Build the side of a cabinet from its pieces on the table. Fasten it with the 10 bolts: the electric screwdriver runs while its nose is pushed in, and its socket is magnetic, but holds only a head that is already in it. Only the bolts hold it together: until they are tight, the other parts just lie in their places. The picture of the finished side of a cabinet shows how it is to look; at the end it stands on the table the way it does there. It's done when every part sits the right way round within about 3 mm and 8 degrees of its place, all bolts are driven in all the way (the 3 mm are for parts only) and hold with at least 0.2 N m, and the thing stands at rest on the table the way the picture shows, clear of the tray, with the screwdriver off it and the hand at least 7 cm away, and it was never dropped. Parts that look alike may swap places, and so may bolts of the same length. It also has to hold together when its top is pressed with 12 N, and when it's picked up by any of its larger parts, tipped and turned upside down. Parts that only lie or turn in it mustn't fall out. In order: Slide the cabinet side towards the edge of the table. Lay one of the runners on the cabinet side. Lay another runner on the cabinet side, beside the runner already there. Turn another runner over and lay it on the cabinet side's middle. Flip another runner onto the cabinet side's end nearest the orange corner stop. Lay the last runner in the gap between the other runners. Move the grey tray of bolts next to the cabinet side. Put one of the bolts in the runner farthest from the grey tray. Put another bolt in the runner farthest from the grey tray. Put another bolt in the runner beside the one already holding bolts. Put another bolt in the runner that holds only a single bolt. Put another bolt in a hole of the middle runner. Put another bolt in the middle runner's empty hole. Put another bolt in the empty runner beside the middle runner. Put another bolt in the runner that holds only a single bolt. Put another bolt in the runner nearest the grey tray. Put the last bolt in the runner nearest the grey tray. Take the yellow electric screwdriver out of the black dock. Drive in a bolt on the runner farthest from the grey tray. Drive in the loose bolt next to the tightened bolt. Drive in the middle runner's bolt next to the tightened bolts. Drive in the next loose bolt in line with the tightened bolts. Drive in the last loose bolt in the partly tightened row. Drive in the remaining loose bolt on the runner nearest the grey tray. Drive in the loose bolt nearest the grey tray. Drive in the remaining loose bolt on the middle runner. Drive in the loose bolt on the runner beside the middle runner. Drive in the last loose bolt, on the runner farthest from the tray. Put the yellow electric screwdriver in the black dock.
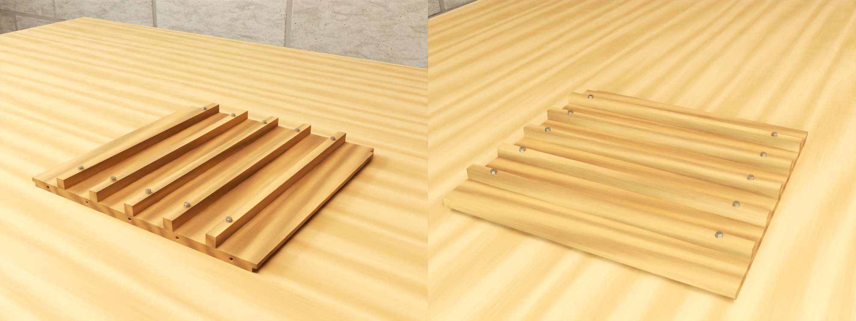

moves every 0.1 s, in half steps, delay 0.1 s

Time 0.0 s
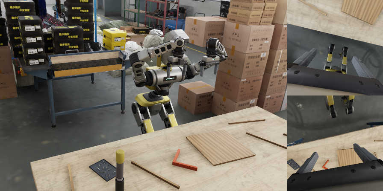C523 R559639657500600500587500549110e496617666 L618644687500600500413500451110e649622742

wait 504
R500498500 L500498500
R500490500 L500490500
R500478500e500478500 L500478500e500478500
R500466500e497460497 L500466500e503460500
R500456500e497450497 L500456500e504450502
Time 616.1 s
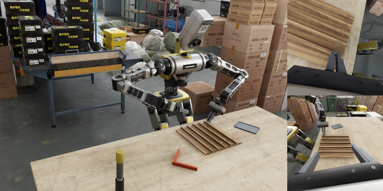C523 R562665591577546544557480420100e473640622 L621717658447575460437497577006e692659737

hold
hold
hold
hold
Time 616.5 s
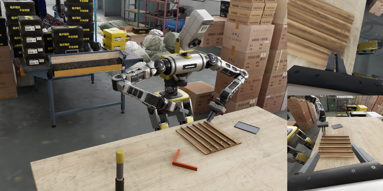C523 R562665591577546544557480420100e473640622 L621717658447575460437497577006e692659737

hold
hold
hold
hold
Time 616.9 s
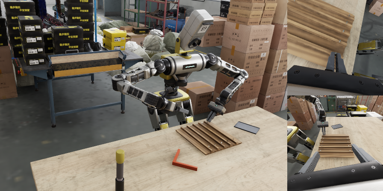C523 R562665591577546544557480420100e473640622 L621717658447575460437497577006e692659737

hold
hold
hold
hold
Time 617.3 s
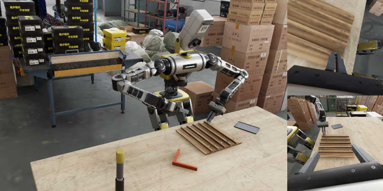C523 R562665591577546544557480420100e473640622 L621717658447575460437497577006e692659737

hold
hold
hold
hold
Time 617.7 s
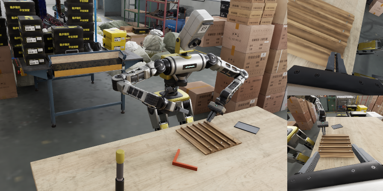C523 R562665591577546544557480420100e473640622 L621717658447575460437497577006e692659737

hold
hold
hold
hold
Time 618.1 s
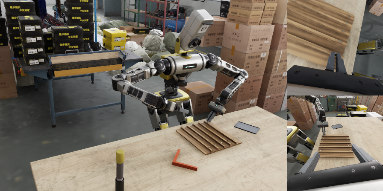C523 R562665591577546544557480420100e473640622 L621717658447575460437497577006e692659737

hold
hold
hold
hold
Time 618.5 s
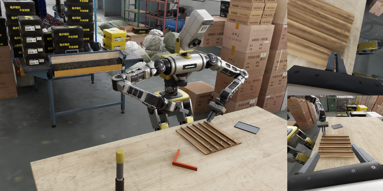C523 R562665591577546544557480420100e473640622 L621717658447575460437497577006e692659737

hold
hold
hold
hold
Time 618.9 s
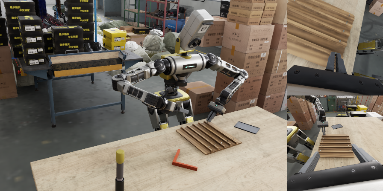C523 R562665591577546544557480420100e473640622 L621717658447575460437497577006e692659737

hold
hold
hold
hold
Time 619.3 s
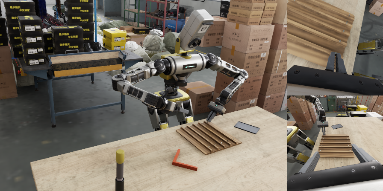C523 R562665591577546544557480420100e473640622 L621717658447575460437497577006e692659737

hold
hold
hold
hold
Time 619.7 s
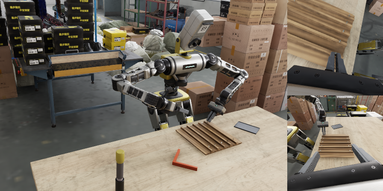C523 R562665591577546544557480420100e473640622 L621717658447575460437497577006e692659737

hold
hold
hold
hold
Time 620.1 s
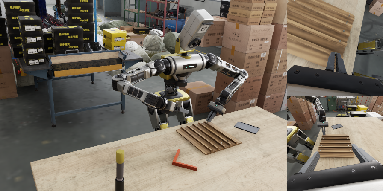C523 R562665591577546544557480420100e473640622 L621717658447575460437497577006e692659737

hold
hold
hold
hold
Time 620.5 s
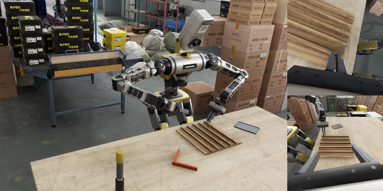C523 R562665591577546544557480420100e473640622 L621717658447575460437497577006e692659737

hold
hold
hold
hold
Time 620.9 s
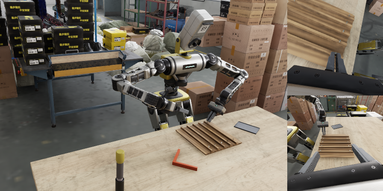C523 R562665591577546544557480420100e473640622 L621717658447575460437497577006e692659737

hold
hold
hold
hold
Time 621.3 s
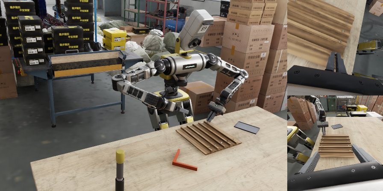C523 R562665591577546544557480420100e473640622 L621717658447575460437497577006e692659737

hold
hold
hold
hold
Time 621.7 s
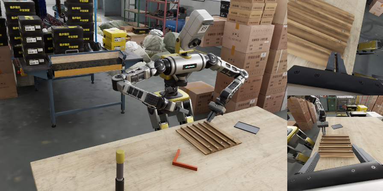C523 R562665591577546544557480420100e473640622 L621717658447575460437497577006e692659737

hold
hold
hold
hold
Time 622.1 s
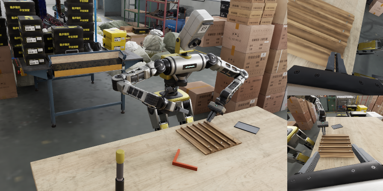C523 R562665591577546544557480420100e473640622 L621717658447575460437497577006e692659737

hold
hold
hold
hold
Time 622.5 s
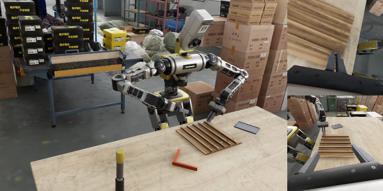C523 R562665591577546544557480420100e473640622 L621717658447575460437497577006e692659737

hold
hold
hold
hold
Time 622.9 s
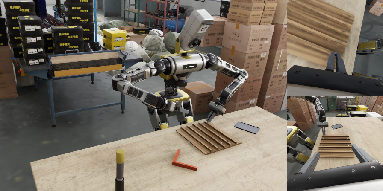C523 R562665591577546544557480420100e473640622 L621717658447575460437497577006e692659737

hold
hold
hold
hold
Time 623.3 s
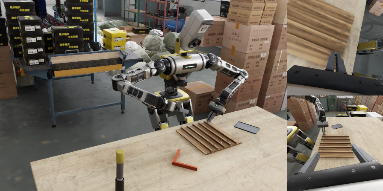C523 R562665591577546544557480420100e473640622 L621717658447575460437497577006e692659737

hold
hold
hold
hold
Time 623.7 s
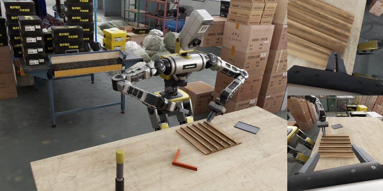C523 R562665591577546544557480420100e473640622 L621717658447575460437497577006e692659737

hold
hold
hold
hold
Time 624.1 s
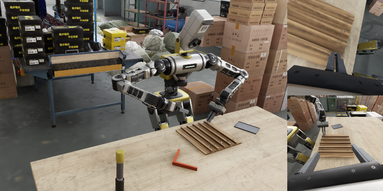C523 R562665591577546544557480420100e473640622 L621717658447575460437497577006e692659737

hold
hold
hold
hold
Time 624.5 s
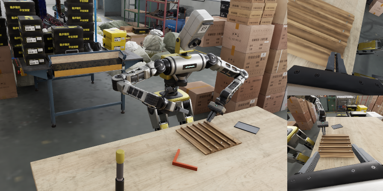C523 R562665591577546544557480420100e473640622 L621717658447575460437497577006e692659737

hold
hold
hold
hold
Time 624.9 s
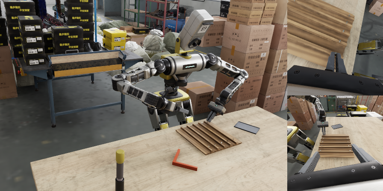C523 R562665591577546544557480420100e473640622 L621717658447575460437497577006e692659737

hold
hold
hold
hold
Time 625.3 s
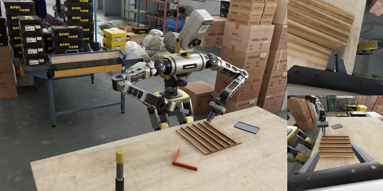C523 R562665591577546544557480420100e473640622 L621717658447575460437497577006e692659737

hold
hold
hold
hold
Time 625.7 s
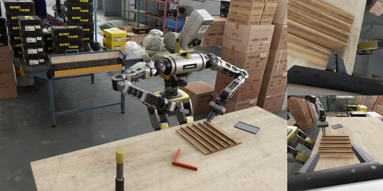C523 R562665591577546544557480420100e473640622 L621717658447575460437497577006e692659737

hold
hold
hold
hold
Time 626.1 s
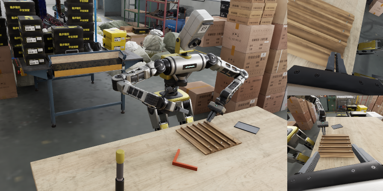C523 R562665591577546544557480420100e473640622 L621717658447575460437497577006e692659737

hold
hold
hold
hold
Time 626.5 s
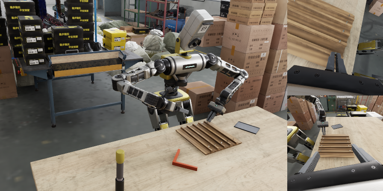C523 R562665591577546544557480420100e473640622 L621717658447575460437497577006e692659737

hold
hold
hold
hold
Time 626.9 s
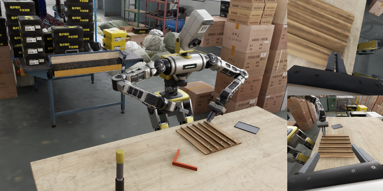C523 R562665591577546544557480420100e473640622 L621717658447575460437497577006e692659737

hold
hold
hold
hold
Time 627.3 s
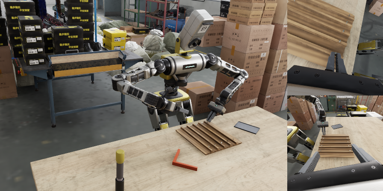C523 R562665591577546544557480420100e473640622 L621717658447575460437497577006e692659737

hold
L500500500500500500514
hold
hold
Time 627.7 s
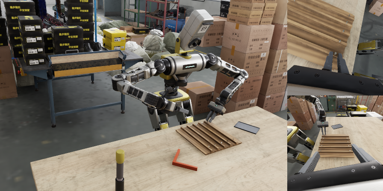C523 R562665591577546544557480420100e473640622 L621717658447575460437497577020e692659737

hold
hold
L499494501
L500484503
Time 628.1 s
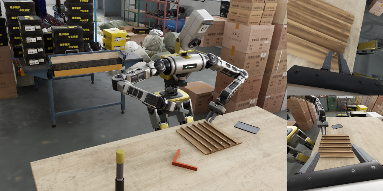C523 R562665591577546544557480420100e473640622 L621716659447575460437497577020e692659737

L504474504
L506470503
L504474502
L504480502
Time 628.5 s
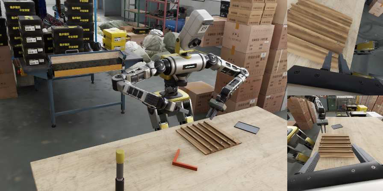C523 R562665591577546544557480420100e473640622 L622711659447575460437497577020e693657738

L501488501
L500496500
hold
hold
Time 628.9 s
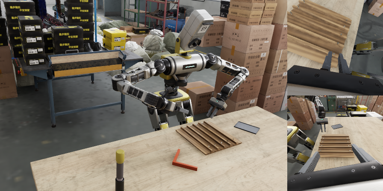C523 R562665591577546544557480420100e473640622 L622709659447575460437497577020e694655738

hold
hold
R500496500 L500496500
R500484500e499482501 L500484500e501482499
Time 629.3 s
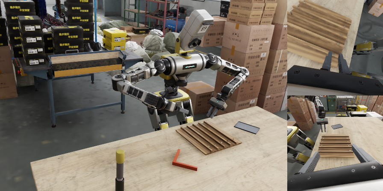C523 R562665591577546544557480420100e473640622 L622709659447575460437497577020e694655738

R500466500e499464501 L500466500e500464500
R500454500e499450501 L500454500e500452500
R500448500e500446500 L500448500e500446500
R500446500e499444501 L500446500e500444500
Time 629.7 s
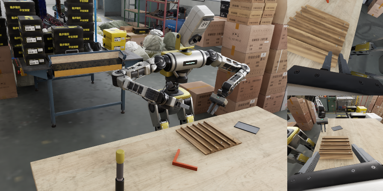C523 R562656591578546544557480420100e473631622 L622699659447575460437497577020e694645738

R500450500e500448503 L499450501e499448501
R500460500e501460501 L500460500e496458501
R500476500 L500476500
hold
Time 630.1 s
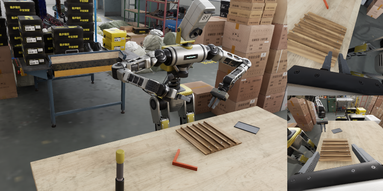C523 R561647591577546544557480420100e473623622 L622691659447575460437497577020e694638738

hold
hold
hold
hold
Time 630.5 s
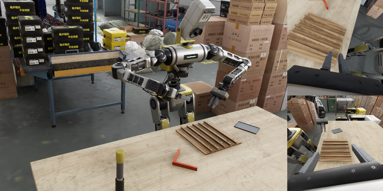C523 R562647591577546544557480420100e473622622 L622691659447575460437497577020e694637738

hold
hold
hold
hold
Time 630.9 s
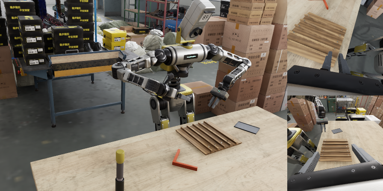C523 R562647591577546544557480420100e473622622 L622691659447575460437497577020e694637738

hold
hold
hold
hold
